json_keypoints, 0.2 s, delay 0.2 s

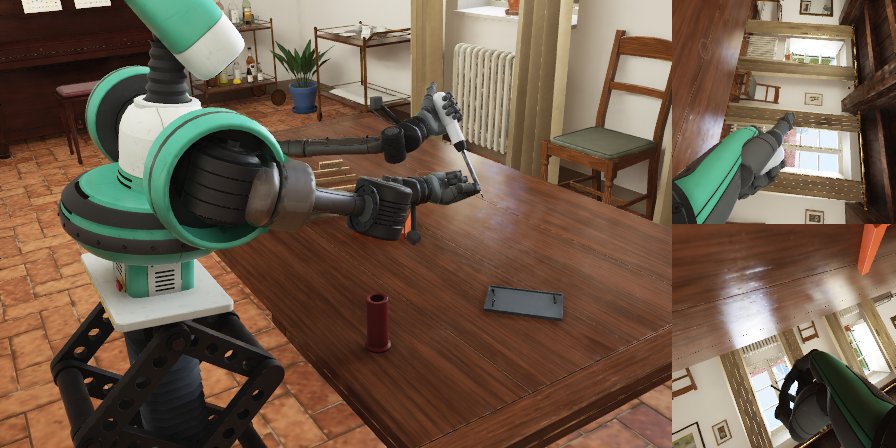R 729 1 157, 81 -55 22, 58 65 -49, 0, tips 18 41 106, 19 53 107, 7 45 63, -11 43 56, -22 42 51. L 753 110 355, 74 -32 59, -60 -71 37, 0, tips 69 -94 79, 21 -35 76, 5 -28 65, -11 -27 61, -26 -32 68. Base. Camera -230 -1033 706, 44 79 -41, 86 -50 -4
{"right": {"points": [632.4, 66.7, 130.1, 723.3, -5.7, 161.7, 734.9, 7.3, 151.8], "thumb": [17.8, 40.7, 105.8], "index": [19.0, 52.8, 107.4], "middle": [6.8, 44.7, 62.7], "ring": [-10.6, 43.3, 56.1], "little": [-21.8, 42.1, 51.1]}, "left": {"points": [663.3, 148.2, 285.2, 746.6, 102.5, 359.1, 758.5, 116.7, 351.7], "thumb": [68.8, -93.9, 78.7], "index": [21.3, -34.6, 76.5], "middle": [5.2, -28.5, 65.3], "ring": [-10.8, -26.8, 61.4], "little": [-26.3, -31.6, 67.7]}, "base": [0.0, 0.0, 0.000]}

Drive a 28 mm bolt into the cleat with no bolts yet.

{"right": {"points": [631.9, 65.8, 132.1, 724.1, -5.2, 163.0, 735.4, 7.9, 153.0], "thumb": [18.9, 54.6, 97.8], "index": [23.0, 36.9, 93.4], "middle": [6.7, 44.7, 62.7], "ring": [-10.8, 43.5, 55.7], "little": [-21.3, 42.1, 51.1]}, "left": {"points": [663.6, 148.5, 284.9, 745.7, 101.4, 359.4, 757.9, 115.5, 352.1], "thumb": [64.4, -95.4, 80.5], "index": [21.4, -34.6, 71.5], "middle": [5.1, -30.9, 59.4], "ring": [-11.0, -28.1, 56.9], "little": [-26.6, -33.6, 64.5]}, "base": [0.0, -0.1, 0.000]}
